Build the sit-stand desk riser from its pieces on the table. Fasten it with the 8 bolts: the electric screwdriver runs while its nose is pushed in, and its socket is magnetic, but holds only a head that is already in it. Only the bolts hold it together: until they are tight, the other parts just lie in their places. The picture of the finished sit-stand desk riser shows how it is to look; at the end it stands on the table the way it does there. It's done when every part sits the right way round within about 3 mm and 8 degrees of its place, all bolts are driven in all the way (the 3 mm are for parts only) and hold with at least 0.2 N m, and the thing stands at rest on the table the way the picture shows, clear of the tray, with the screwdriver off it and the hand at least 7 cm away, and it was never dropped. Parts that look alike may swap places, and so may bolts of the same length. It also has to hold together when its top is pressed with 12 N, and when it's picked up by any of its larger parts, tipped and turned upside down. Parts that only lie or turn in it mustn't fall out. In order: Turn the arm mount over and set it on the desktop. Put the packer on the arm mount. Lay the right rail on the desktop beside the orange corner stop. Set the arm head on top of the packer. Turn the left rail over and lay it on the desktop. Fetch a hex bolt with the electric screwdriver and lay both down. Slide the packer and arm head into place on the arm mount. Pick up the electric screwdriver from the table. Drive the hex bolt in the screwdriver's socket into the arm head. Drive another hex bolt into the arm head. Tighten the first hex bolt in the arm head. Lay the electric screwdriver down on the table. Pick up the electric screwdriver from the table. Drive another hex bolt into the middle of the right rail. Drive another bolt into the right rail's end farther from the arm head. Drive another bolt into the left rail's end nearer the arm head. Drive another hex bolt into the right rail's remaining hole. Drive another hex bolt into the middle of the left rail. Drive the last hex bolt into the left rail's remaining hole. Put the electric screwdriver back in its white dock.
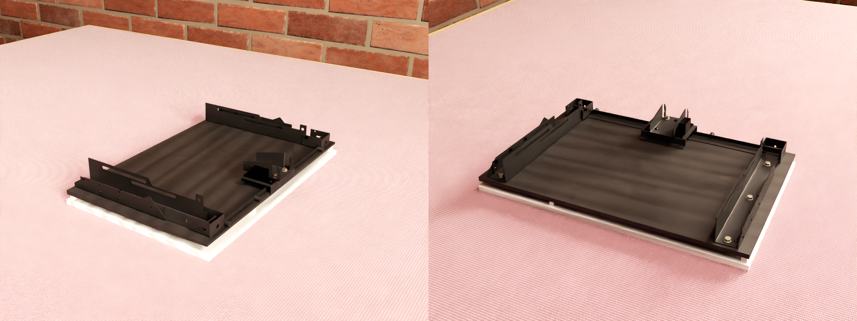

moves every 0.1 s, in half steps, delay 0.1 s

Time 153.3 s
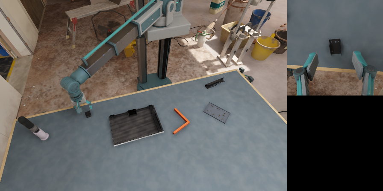C552 R406705380500600498409499458066e418644401

R495538509500494500500
R494560515500492500487
R492566515502492500500
R493560509500494500500
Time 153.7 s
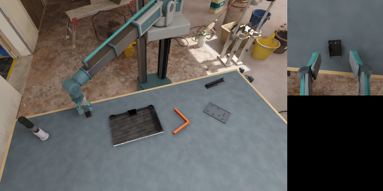C552 R406711381500600498411499455056e418648402

R495548505
R498538502
R498528500
R500520500
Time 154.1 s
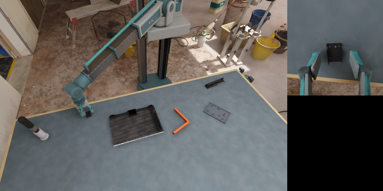C552 R405719382500600498412499453055e417656403

R500512500
R500506500
hold
hold
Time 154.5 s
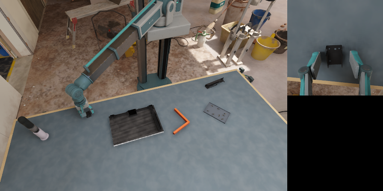C552 R405721382500600498412499453055e417658403

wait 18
R500500500500500500467
hold
hold
hold
hold
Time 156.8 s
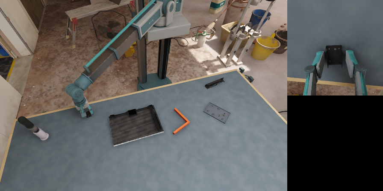C552 R405721382500600498412499453034e417658403

hold
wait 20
R500492500
R500474500
R506452501500496500500
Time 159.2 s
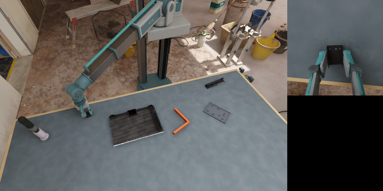C552 R405721382500600498412499453031e417658403

R514434502500486500500
R526434500500472500500
R540448500502454500500
R553470502502442500500
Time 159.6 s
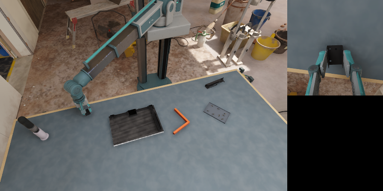C552 R407712382500600498415499448031e418651404

R559482504502432500500
R563488505500428500500
R563488503500428498500
R565488501500428498500
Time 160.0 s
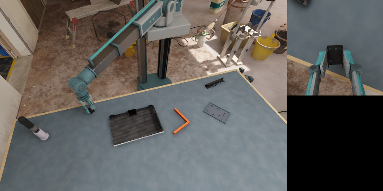C552 R416708384500600499437499423031e426647404

R563488501500428498500
R563490501500426500500
R563492503500426500500
R563492503500426500500
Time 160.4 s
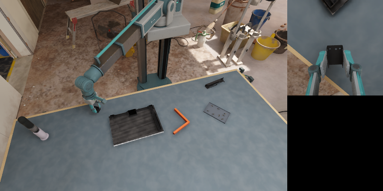C552 R425706385501600499471499404031e435645405

R561492503500426500500
R563492501500426500500
R563492503502428500500
R563492503502428500500
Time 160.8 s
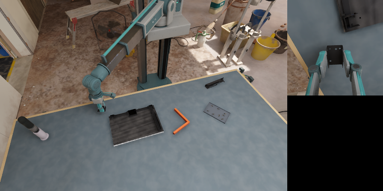C552 R434705387501600499512499401031e444644406

R563490503502428498500
R563490503500426498500
R563490503500426498500
R565490503500426500500
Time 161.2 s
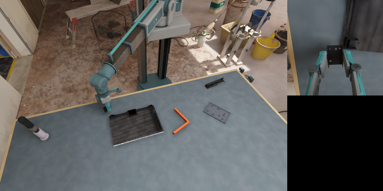C552 R443704388502600501549500413031e453643407

R567492502500426500500
R567490500500428500500
R567490500500428498500
R565490501500428498500
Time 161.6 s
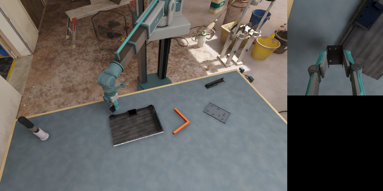C552 R452702389501600501579500439031e463641408

R565490501500426498500
R563492503500426500500
R563492503500426500500
R563492501500426500500
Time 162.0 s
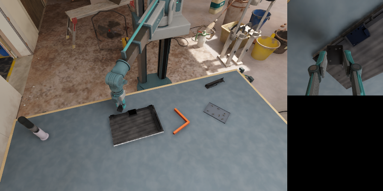C552 R461701389501600502597499475031e471640408

R563490499500428500500
R558496498500432498500
R548512499500444498500
R536530501500460498500
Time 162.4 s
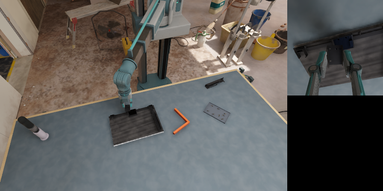C552 R469700388500600502599500514031e480639409

R522542501
R510540503500490500500
hold
hold
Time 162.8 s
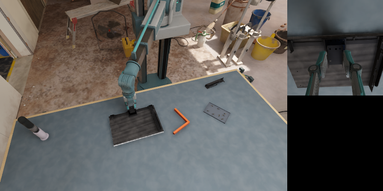C552 R474705388501600502595499531031e484643409

hold
hold
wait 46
R500506500
R500512502
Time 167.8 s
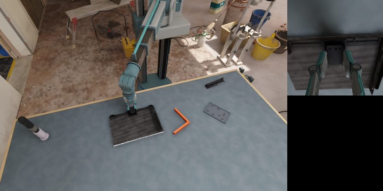C552 R474706388500600502595499531031e484644409

R498522502
R498530502
R496532501
R498526500
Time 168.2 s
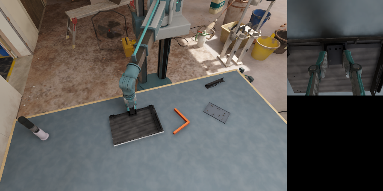C552 R474710388501600502595499531031e484647409

R498518500
R498512502
R498510502
hold
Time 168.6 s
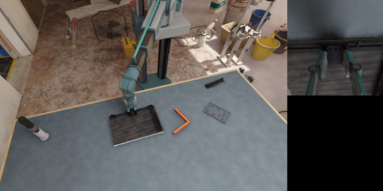C552 R473713388500600502595499531031e483650409

hold
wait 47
R500502500500500500515
R500502500500500500514
hold
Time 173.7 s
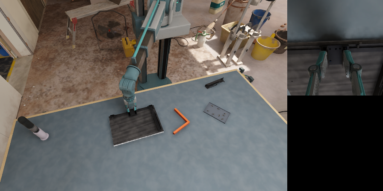C552 R473713388501600502595499531031e483651409

hold
hold
hold
hold
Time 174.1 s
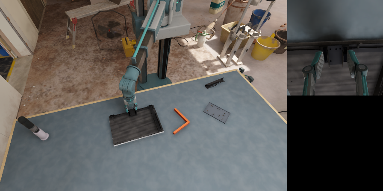C552 R473714388501600502595499531045e483651409

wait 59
R500496500
R500488498
R500474500
R500458502
R513450508500504500500
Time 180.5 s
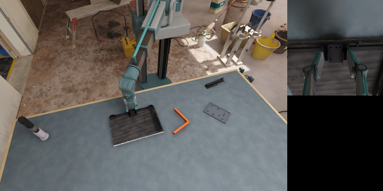C552 R473711388500600502595499531045e483649409

R539454519500510500500
R571466528500516500505
R598480536500522500500
R615488542500528500503
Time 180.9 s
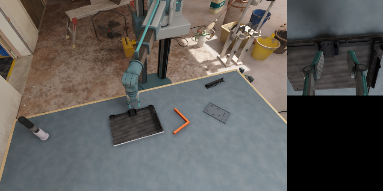C552 R480705391501600502597499526048e487643412

R622492547500530500500
R624494549500530500500
R627492550500530500500
R629490550500530500500
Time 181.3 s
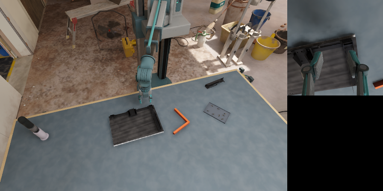C552 R499703399500600502599500510048e504642419

R629490552500530500500
R627492552500530500504
R625494551500530498500
R623496551500532498504
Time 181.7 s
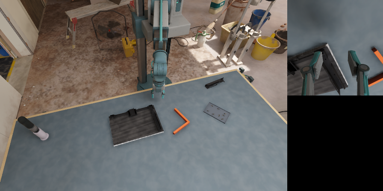C552 R519702407500600502600500494053e521640428

R625496551500532498500
R627496552500530498500
R629494554500530500500
R631496554500530500500
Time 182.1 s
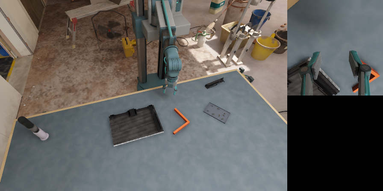C552 R540701416500600501597500477053e537639436

R629498554502530498500
R627500552502530498503
R629500552500530498500
R631498552500530498504
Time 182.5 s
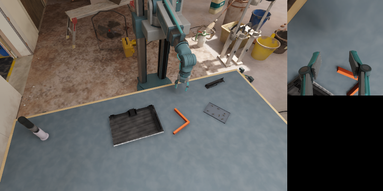C552 R560701424501600501592500461057e553639444

R631496552500530498500
R629494552500530498500
R627492550500530500500
R626492548500530500503
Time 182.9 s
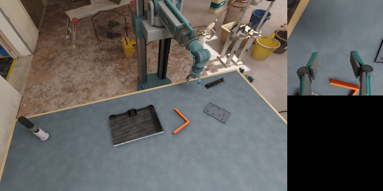C552 R581700432501600501585500447058e570638451

R624496549502532498500
R623498551502532498500
R623498553502530498500
R623496555500530498500
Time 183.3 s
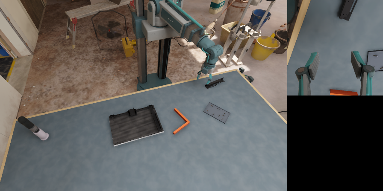C552 R601699440501600501574500433061e586638456

R623496557500530498500
R623494555500530498504
R623492555500530500500
R623492553502530500505
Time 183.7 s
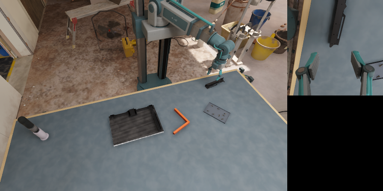C552 R621699448501600500562499422062e602637463

R619494552502530500500
R606496545500526498500
R582498535500520498500
R556498524500514498500
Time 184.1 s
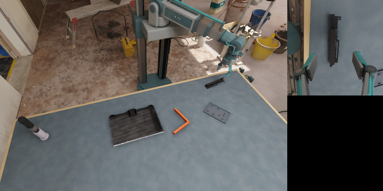C552 R640698456501600500549499413066e619637469

hold
hold
R504500501
R502500500
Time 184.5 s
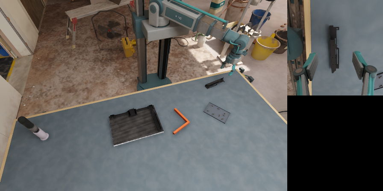C552 R645697458502600500545499411066e625637471

hold
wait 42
R500500500500500500503
R496506499
R490512497500500500492
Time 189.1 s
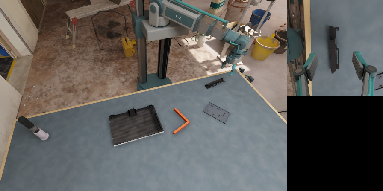C552 R645697458502600500545499411067e625637471

R479528493
R466542489500502500484
R454554487
R443560484500502500495
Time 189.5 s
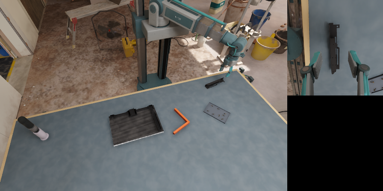C552 R642702457502600500545499411051e622639470

R443564484500502500500
R445566486
R458560490
R473548494
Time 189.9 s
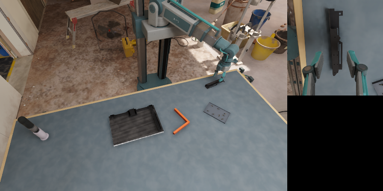C552 R633712455502600500544499410045e615648468

R487538496
R495530497
R500524498
R500518500
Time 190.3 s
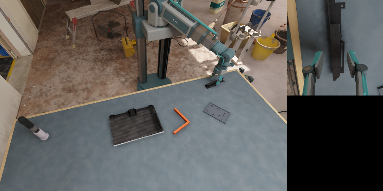C552 R631718454502600500544499410045e612653468

hold
hold
hold
hold
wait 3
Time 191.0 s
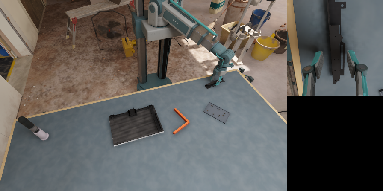C552 R631720454502600500544499410045e612655468

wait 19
R502502500500502502463
hold
hold
hold
hold
